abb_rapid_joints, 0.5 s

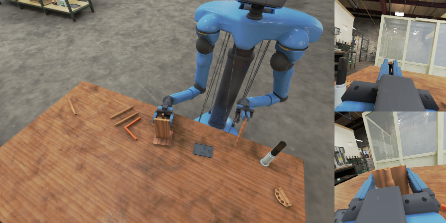R joints 26 -9 116 91 -42 -80, 551 -286 935, 93 27 24, 28 -96 0, 86. L joints -45 -35 137 -110 -51 93, 374 134 991, 91 9 41, 11 -99 -3, 13. Torso joints 527. Base. Camera 1079 2 1724, -59 -28 -76, -43 90 -1
T_ROB_R: MoveAbsJ [26.2,-9.0,115.8,91.2,-41.6,-80.2], vmax, fine, tool0;
T_ROB_R: g_MoveTo 86.4;
T_ROB_L: MoveAbsJ [-45.4,-35.0,136.6,-110.1,-50.7,93.0], vmax, fine, tool0;
T_ROB_L: g_MoveTo 13.3;
Set_torso [526.6];
Set_base [0.0,0.0,0.0];

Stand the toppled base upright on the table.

T_ROB_R: MoveAbsJ [26.3,-9.2,114.9,92.5,-41.8,-81.8], vmax, fine, tool0;
T_ROB_R: g_MoveTo 76.4;
T_ROB_L: MoveAbsJ [-45.5,-35.0,136.6,-110.1,-50.7,93.1], vmax, fine, tool0;
T_ROB_L: g_MoveTo 0.1;
Set_base [0.0,0.1,0.0];
